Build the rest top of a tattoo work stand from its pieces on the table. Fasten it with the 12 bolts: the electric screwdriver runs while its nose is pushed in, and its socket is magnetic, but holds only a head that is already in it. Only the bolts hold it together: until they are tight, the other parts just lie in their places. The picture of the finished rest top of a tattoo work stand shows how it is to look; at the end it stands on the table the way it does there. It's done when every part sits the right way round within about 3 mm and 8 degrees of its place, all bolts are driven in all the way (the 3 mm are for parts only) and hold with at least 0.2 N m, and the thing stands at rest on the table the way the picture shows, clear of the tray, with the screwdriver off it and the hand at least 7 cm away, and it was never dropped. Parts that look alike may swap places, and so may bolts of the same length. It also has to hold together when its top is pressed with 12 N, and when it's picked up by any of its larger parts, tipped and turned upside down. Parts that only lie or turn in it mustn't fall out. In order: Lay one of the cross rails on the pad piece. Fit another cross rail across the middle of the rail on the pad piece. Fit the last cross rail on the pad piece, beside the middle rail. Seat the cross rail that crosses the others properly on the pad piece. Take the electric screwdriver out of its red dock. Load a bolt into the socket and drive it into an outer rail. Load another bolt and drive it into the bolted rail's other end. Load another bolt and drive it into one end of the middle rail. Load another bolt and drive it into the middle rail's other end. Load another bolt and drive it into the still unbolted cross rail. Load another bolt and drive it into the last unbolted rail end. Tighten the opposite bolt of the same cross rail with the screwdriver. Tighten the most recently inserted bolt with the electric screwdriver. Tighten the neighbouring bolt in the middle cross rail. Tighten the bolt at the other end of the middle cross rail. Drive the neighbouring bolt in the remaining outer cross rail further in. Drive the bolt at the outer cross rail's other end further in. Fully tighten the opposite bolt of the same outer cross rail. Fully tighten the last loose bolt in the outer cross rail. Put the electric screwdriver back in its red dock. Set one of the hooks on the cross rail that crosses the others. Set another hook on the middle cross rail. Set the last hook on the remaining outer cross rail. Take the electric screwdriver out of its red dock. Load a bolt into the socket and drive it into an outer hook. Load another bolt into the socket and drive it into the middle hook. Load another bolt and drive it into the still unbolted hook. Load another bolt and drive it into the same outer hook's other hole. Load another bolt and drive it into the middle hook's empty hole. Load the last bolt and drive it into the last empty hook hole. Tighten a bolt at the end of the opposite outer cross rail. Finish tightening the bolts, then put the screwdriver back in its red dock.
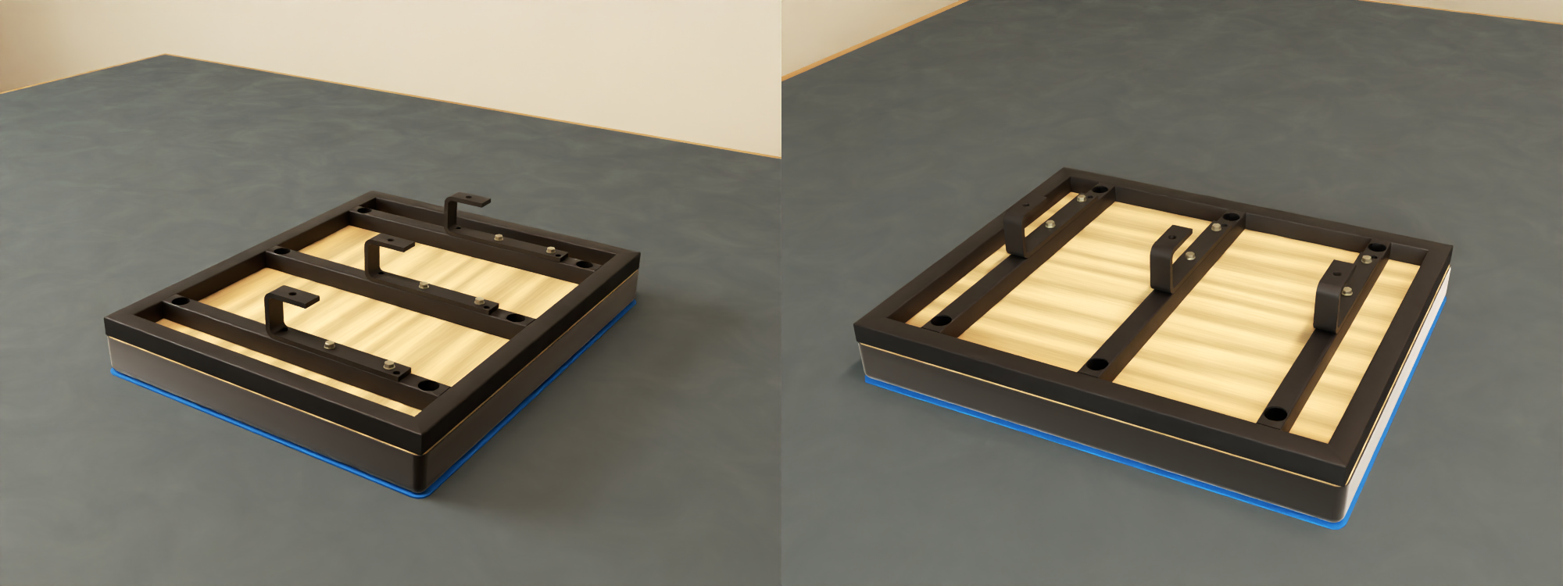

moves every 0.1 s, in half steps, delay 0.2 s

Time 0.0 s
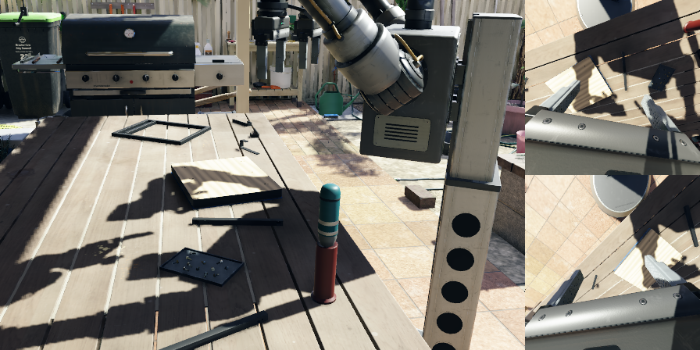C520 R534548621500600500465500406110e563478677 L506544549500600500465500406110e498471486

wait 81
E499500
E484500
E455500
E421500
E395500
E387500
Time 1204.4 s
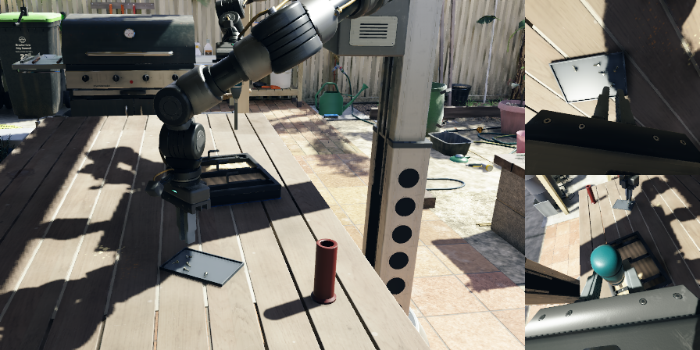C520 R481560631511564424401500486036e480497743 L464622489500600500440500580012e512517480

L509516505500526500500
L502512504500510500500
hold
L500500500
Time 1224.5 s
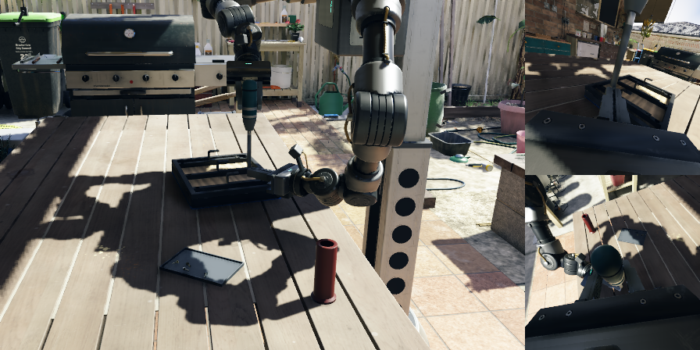C520 R494564552505564423400500493036e464504661 L493607555415502552552500585002e556554485

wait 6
R500496500
R500494500
R500492500
hold
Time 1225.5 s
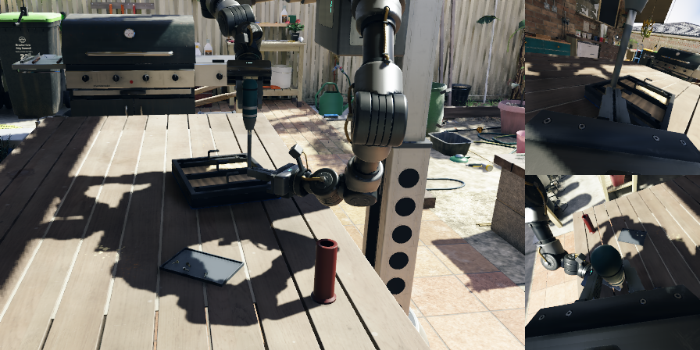C520 R494564552505564423400500493036e464504661 L493606555415502552552501585002e556554485

hold
hold
hold
hold
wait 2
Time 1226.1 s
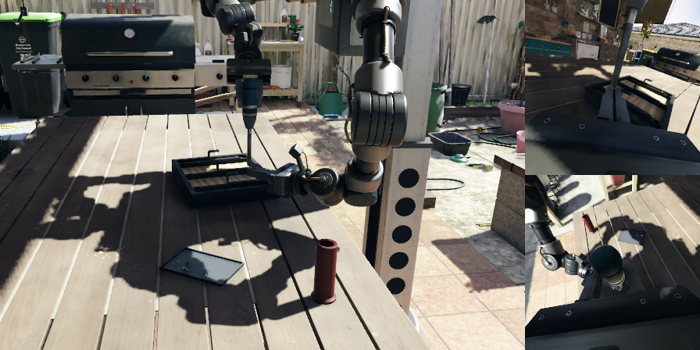C520 R494563552505564424400500493036e464503661 L493606555415502552552500585002e556554485

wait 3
R502492500
R506486497 L500498500500500498500
R511482491 L500500500497500492500
R515484486 L500500500493500487500
R511490489 L500500498488500479500
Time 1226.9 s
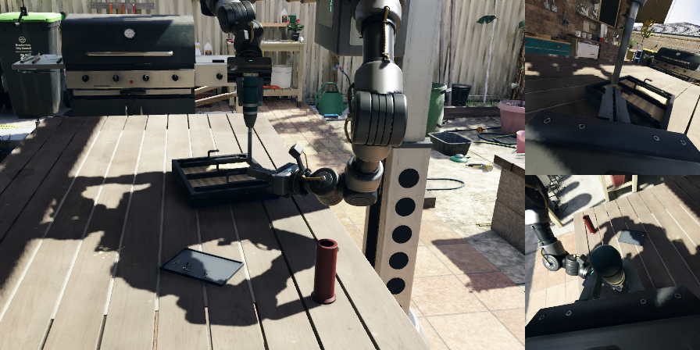C520 R494562552505564424400500493036e464503661 L493606555415503552552500585002e556554485

L502500498483500472500
L504500498483500472500
L502500500486502477500
hold
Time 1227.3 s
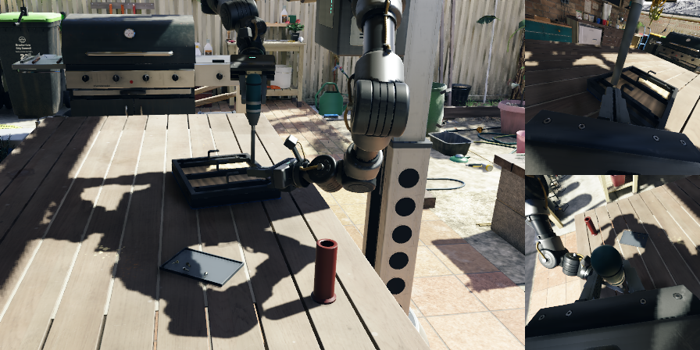C520 R496560550505564424400500493036e464502658 L494606555417523550552500586002e555545478

hold
R500498500 L502498500500500498500
hold
hold
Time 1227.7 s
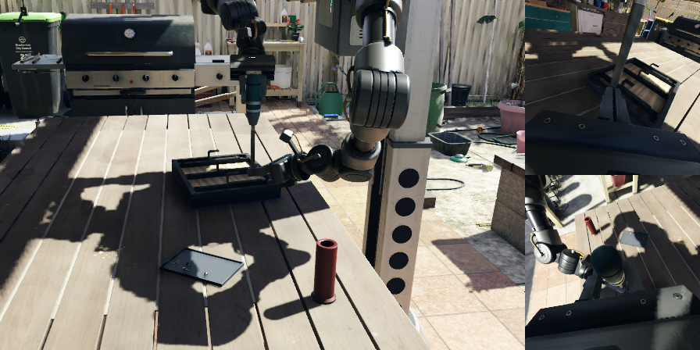C520 R496560550505564424400500493036e464502658 L494606554419529550552500585002e554543476

hold
hold
hold
hold
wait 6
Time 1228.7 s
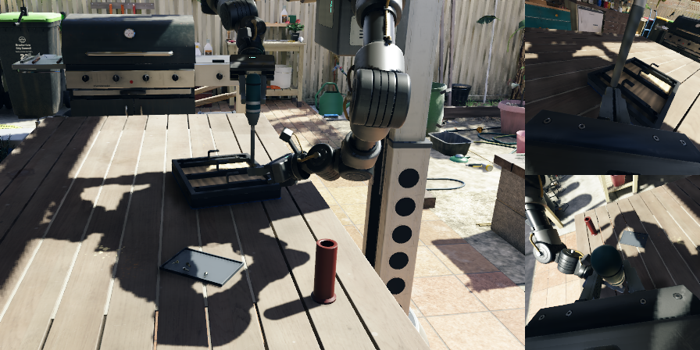C520 R496560550505564424400500493036e464502658 L494606554419530550552500585002e554543476

R498498502
R495504507
R493508511
R491512513
R491510511
R495508507
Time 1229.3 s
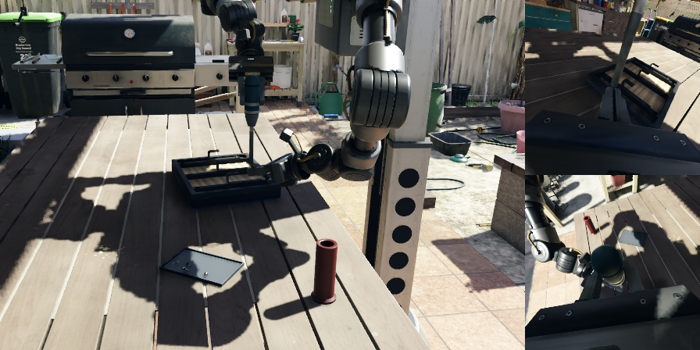C520 R494562551505564424400500493036e464503660 L494606554419530550552499585002e554543476

R500506502
R502504502
R500504502 L500500500500500502500
R500504502 L500500502503500506500
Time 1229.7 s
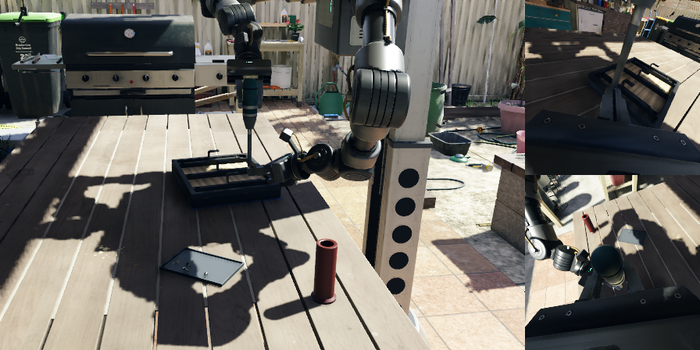C520 R494564552505564424400500493036e464504661 L494606554419530550552500585002e554543476

R500504502 L498500502505500512500
R500504502 L498498502510500515500
R500506500 L498498502510498517500
R500510500 L500496502512498519500
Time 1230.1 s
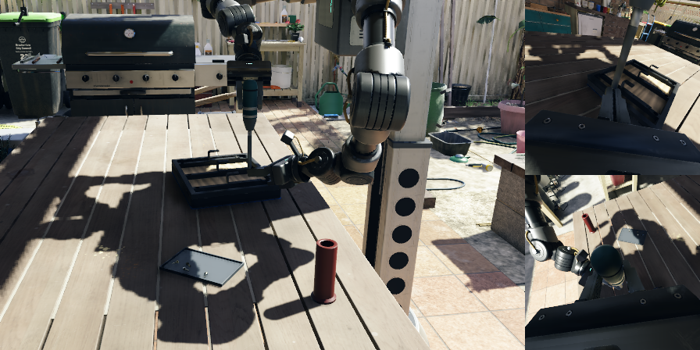C520 R494564552505564423400500493036e464505661 L493607555417525551552500585002e554544477

R500510500 L500496502512500521500
L500496502514500523500
L500496502512500519500
L500494502510500515500
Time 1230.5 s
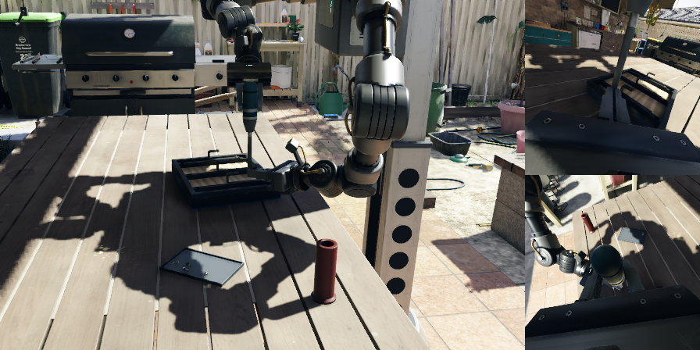C520 R494565552506564424400500493036e464506661 L493607555415509552552500585002e556551483

R500502500 L500496502505500510508
R500500500
R500498500
R500496500 L500496500
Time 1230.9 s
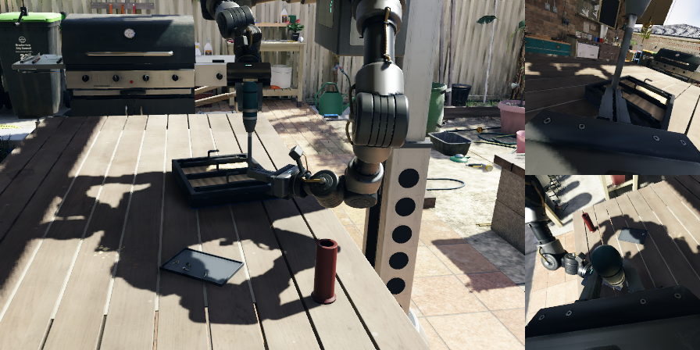C520 R494565552506564424400500493036e464506661 L493607555415501552552500585002e557555485

R500496500
hold
hold
hold
hold
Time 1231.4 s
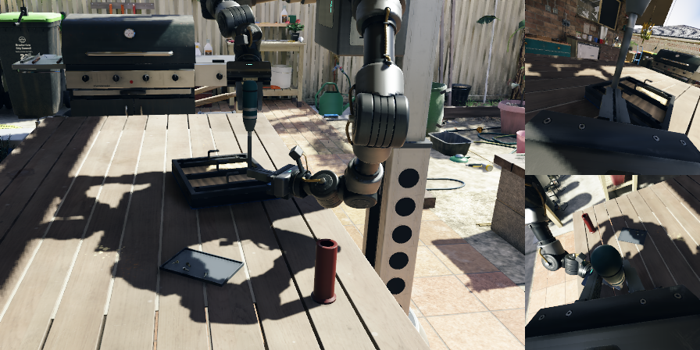C520 R494565552506564424400500493036e464505661 L493607555415500552552500585002e557555486

L500498502500500502500
R500498502
R500496502
R500494500
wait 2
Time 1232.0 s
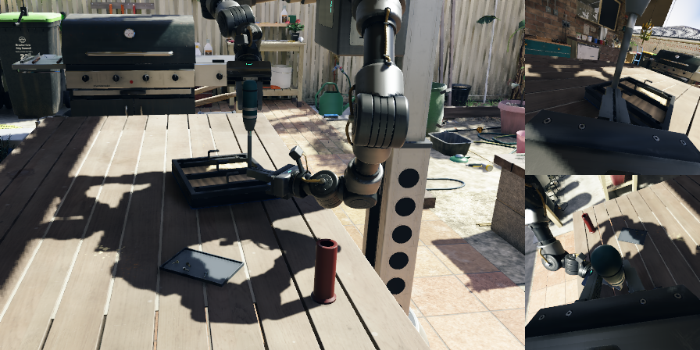C520 R494564552506564424400500493036e464505661 L493606555415500552552500585002e557555486

hold
hold
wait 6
R502498502
L502502500500500498514
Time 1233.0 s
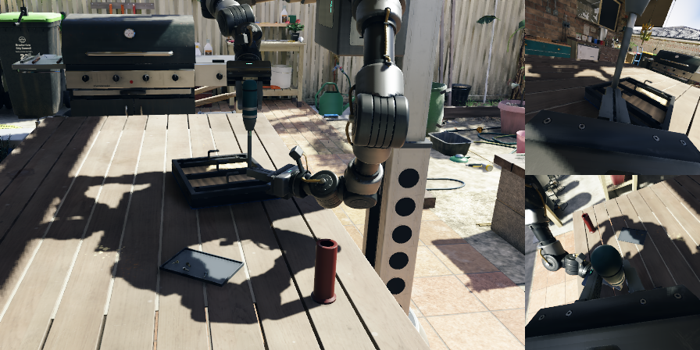C520 R494564552506564424400500493036e464505661 L493606555415499552552500585002e557555486

R500500502 L502502500500500498512
hold
R500498502
hold
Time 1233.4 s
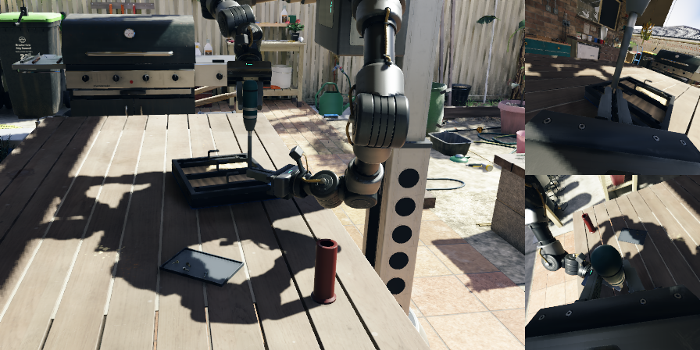C520 R494564552505564423400500493036e464505661 L493607555415500552552500585014e557555486

L506498497
L513500489
R500494502 L517502474497500494500
R501488506 L514506460493500487500e517464466
R500484520 L500512440485500475500
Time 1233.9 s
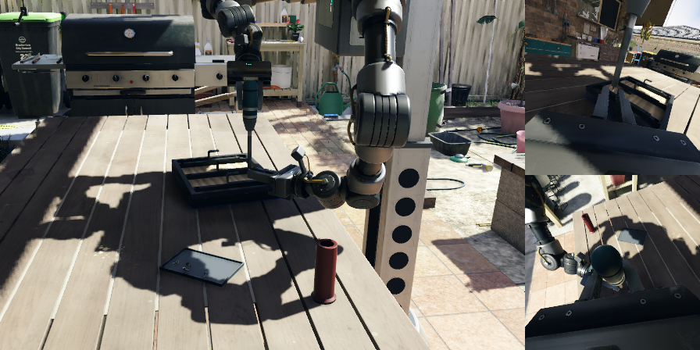C520 R494564552505564423400500493036e464505661 L495607553415501552552499585014e559554484

R498486540500498500500e490482535 L484518423480500464500
R495490567500494500500 L465522409475500454500
R491496589500492500500 L454526404472500447500
R491498607500492500500 L449526399470498443500
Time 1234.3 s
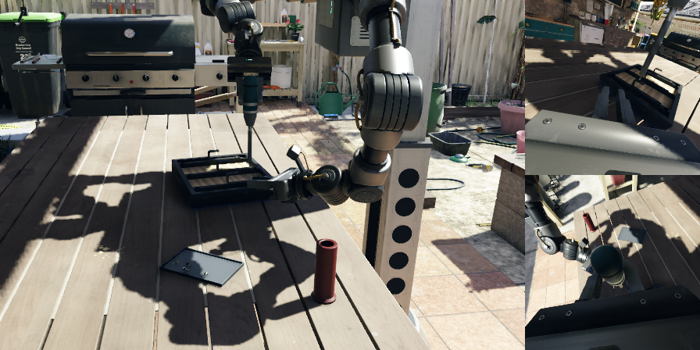C520 R494562559507564424400500491036e462502668 L493610538418526550552498586014e558539473

R491500613500492498500 L451524398470498443500
R494500615500492498500e500494619 L455522398470498443500
R494500615500490500500 L457522392468498443497e464432484
R493500613500490500500 L459522392468496443508
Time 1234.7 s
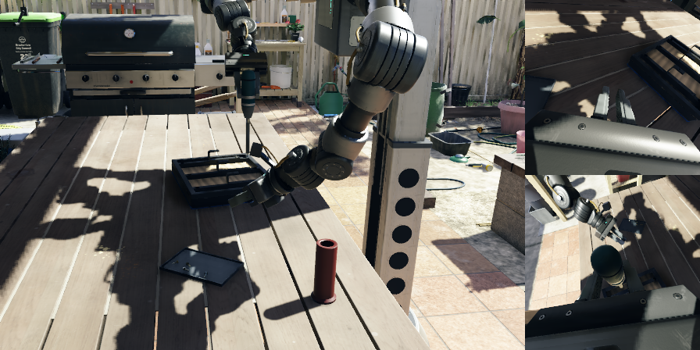C520 R492562578510564424401500487036e460502683 L484615521431559542550496587014e555523466

R493506605500492500500 L457520392468496443500
R495520589500494500500 L457522392468496441500
R497532565498494500500 L457518394468496443500
R500546536 L457518398468496447497
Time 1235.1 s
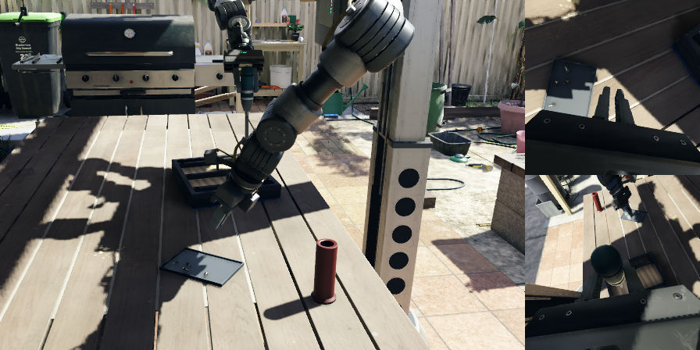C520 R490563599514564425402500481036e463501707 L476619500459588525546496589012e546513464

R500556516e512538515 L463520409471496451500
R501552506 L471520431478498460500
R500544502 L481520454483498472500
R502526502 L492516479490500485500
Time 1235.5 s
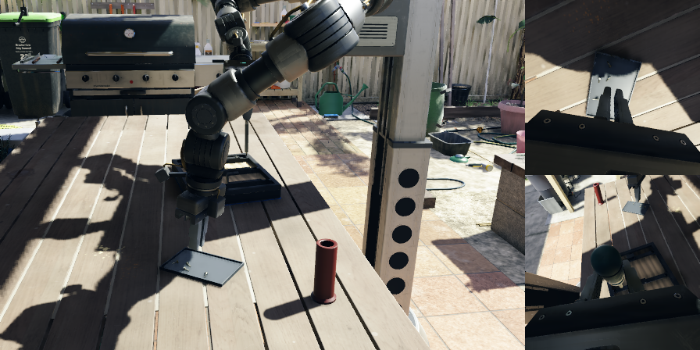C520 R490572606516564425402500479036e467507717 L468622480490599506542499591008e526515471

R502514502 L497512494
L502508500
R502500500
hold
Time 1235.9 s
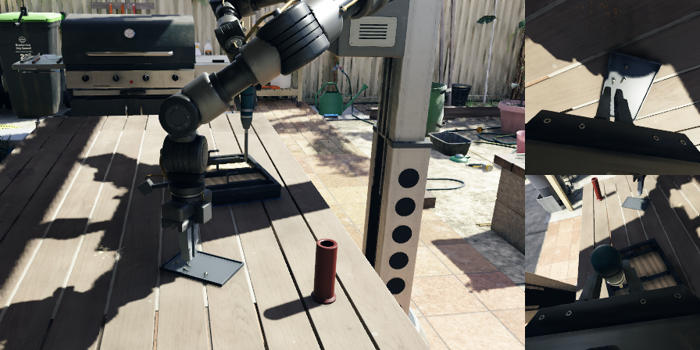C520 R490578606516564425402500479036e468512716 L466625475500600500542500591008e515517478

hold
hold
hold
hold
hold
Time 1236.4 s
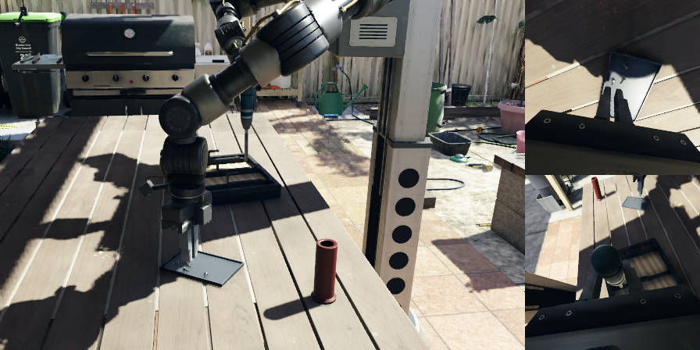C520 R490578606516564425402500479036e468512716 L466625476500600500542500591008e514518479

hold
hold
hold
hold
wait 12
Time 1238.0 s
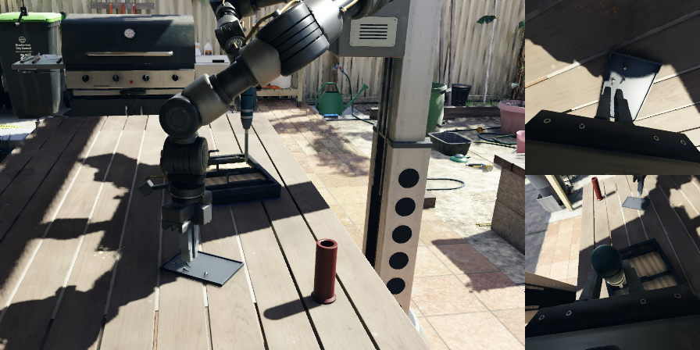C520 R490578606516564425402500479036e468512716 L466625476500600500542500591008e514518479

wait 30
R500504500 L500506500
R502510500502500498500 L500514500
R502512500 L500524500500498498500
R500510498 L500530500
R500508500 L500530502
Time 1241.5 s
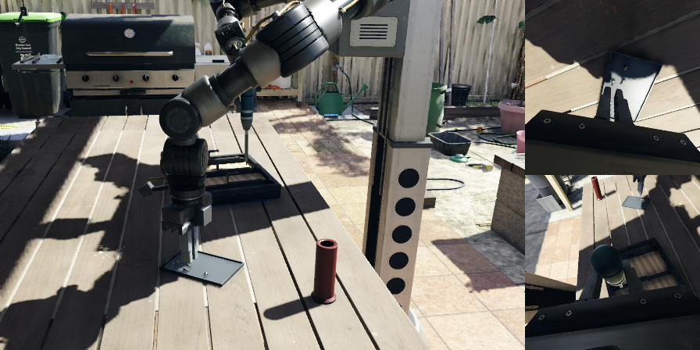C520 R490579606516564425402501479036e468513716 L466627476500600500542500591008e513520480

R500506500 L502522500
R500504502 L502514500
L500508500
hold
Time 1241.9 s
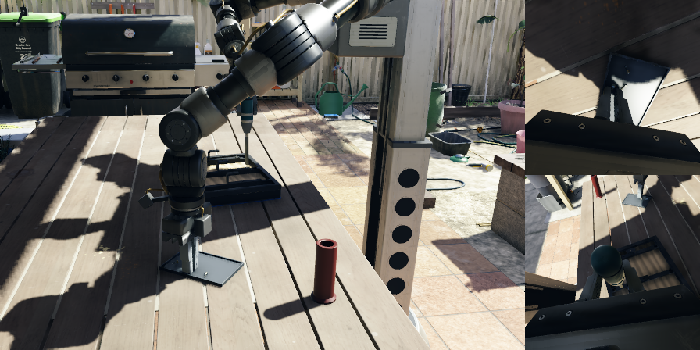C520 R490580605517564425402501479036e468514715 L466632475501600500541500591008e512523482

R500502500500500500500 L498504500
L498504500500500500497
hold
hold
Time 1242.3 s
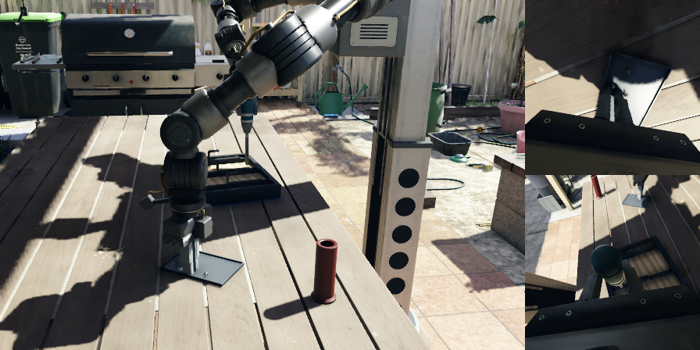C520 R490581606516564425402500479036e468514716 L466633476501600500541500591008e512523483

L500504500
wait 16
R500498498
R500494498
R498492498
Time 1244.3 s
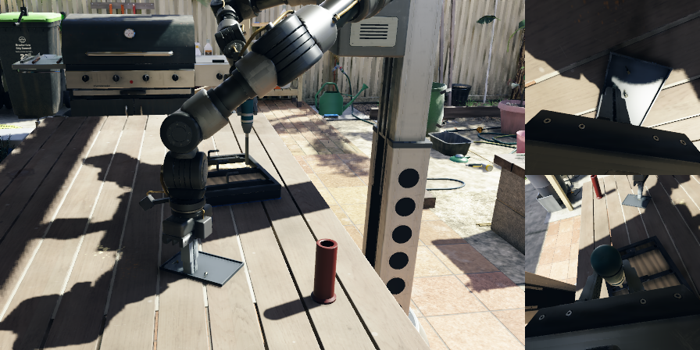C520 R490580606516564425402500479036e468514716 L466633476500600500541500591002e512523483

hold
R498498500
R498502500
R498506500
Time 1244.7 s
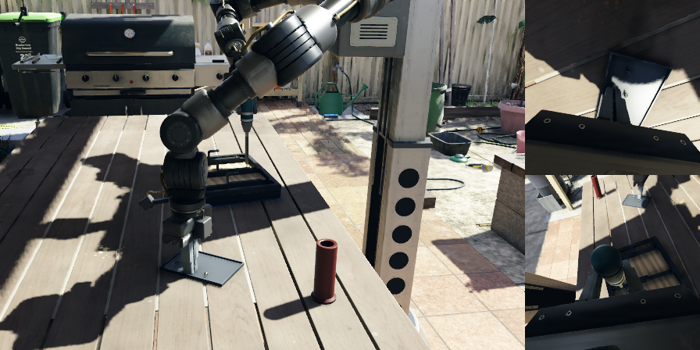C520 R490580606516564425402500479036e468513716 L466633476500600500541500591002e512523483

R498506500
R500504500
hold
hold
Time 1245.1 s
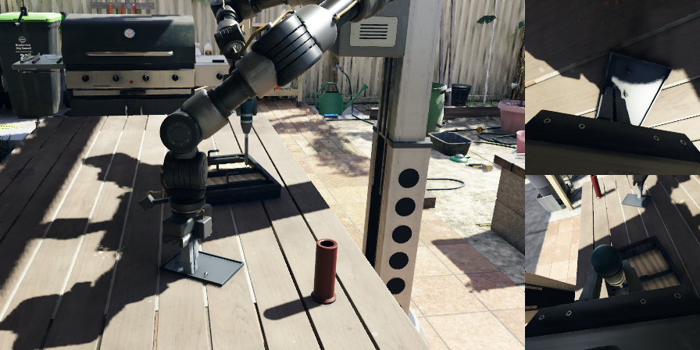C520 R490581606516564425402500479036e468514716 L466633476501600500541500591002e512523483

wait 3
R500502500
hold
R498502500
R498500500
hold
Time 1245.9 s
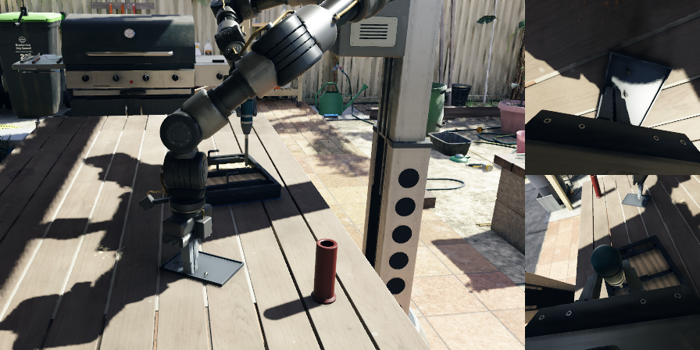C520 R490582606516564425402500479036e469515716 L466633476501600500541500591002e512523483

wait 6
L500502500
R500500500 L500498500
R500502500 L500490500
R500504500 L500474502500500502500
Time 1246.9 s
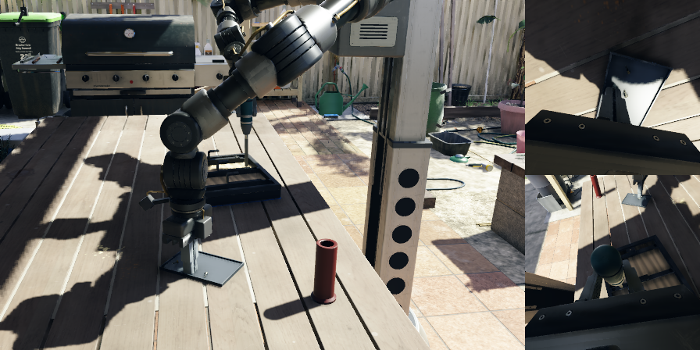C520 R490582606516564425402501479036e469515716 L466633476501600500541500591002e512523482

R500506502500500502500 L503460508500500504500
R502510502 L508456521505500510500
R500514502 L514458541510502517500e556464454
R500512500 L523468564517504526500
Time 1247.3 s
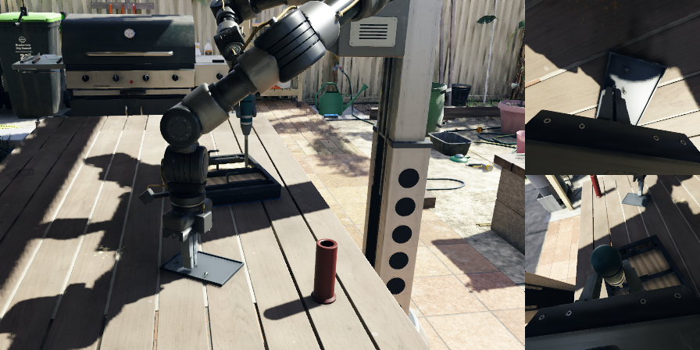C520 R490582606517564425402501479036e469515716 L466629476499600500541500591002e514520480

L527476586522504536500
L534482601526504542500
R500508500 L535480609529504545500
L536478613529504547500
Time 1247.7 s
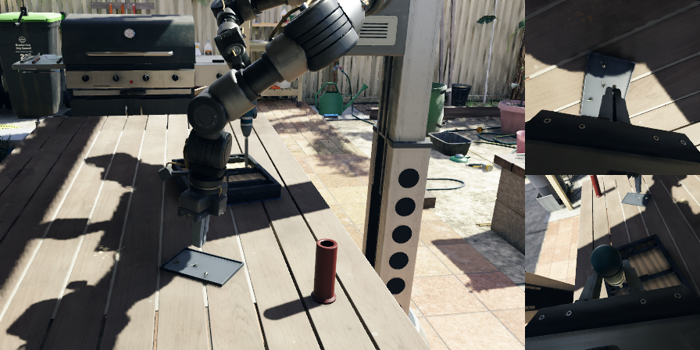C520 R490583606516564425402500479036e469516716 L471622490480597511543499590002e533514468

L536478613527504548500
L535476611527504550500
R500508500 L535476609527504550500
L537476607527504550500
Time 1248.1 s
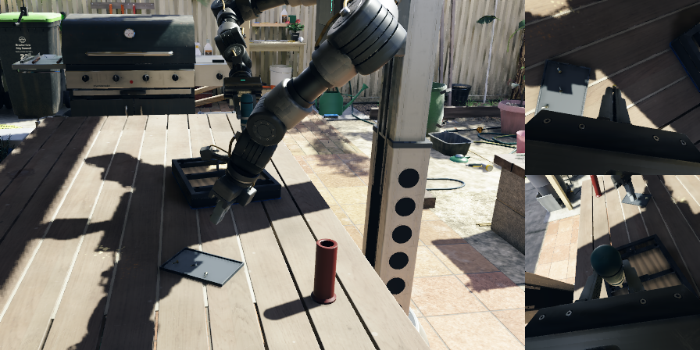C520 R490583606516564425402500479036e469516716 L478617512452583529547497588002e548516465

L539474609527504550500e520564520
L539474607525502550500
R500508502 L539476605525502548500
L538478599523502546500
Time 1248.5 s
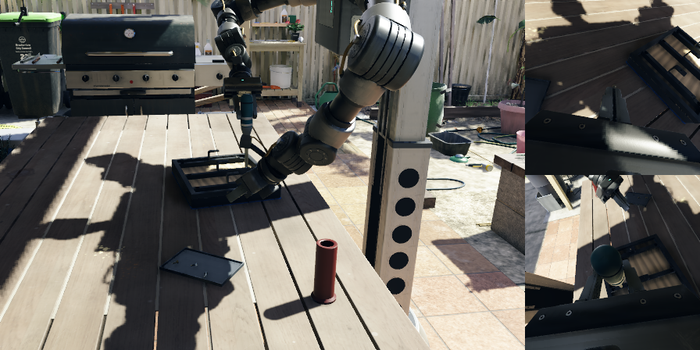C520 R490583606516564425402500479036e469516716 L485612533430557543550497586002e553527468

R500508500 L533480585520502540500
R500508500 L527484566515500533500
L517490545510500521500
R498498500 L508496523505500512500
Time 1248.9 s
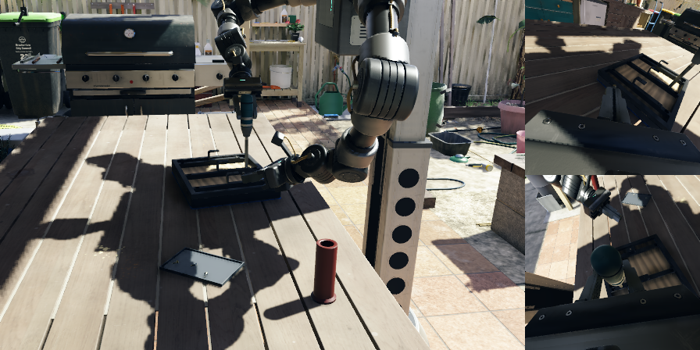C520 R490583606516564425402500479036e469516716 L492608551418529550552499585002e557543476

R500490500
R500492500
R500498500
hold
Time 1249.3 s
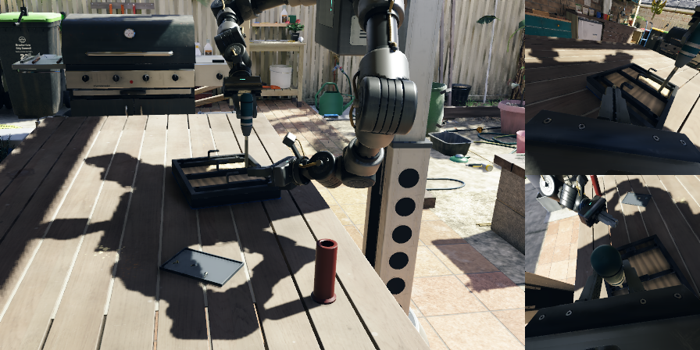C520 R490583606516564425402500479036e469516716 L493607555417521551552499586002e558547479

R500500502
hold
hold
hold
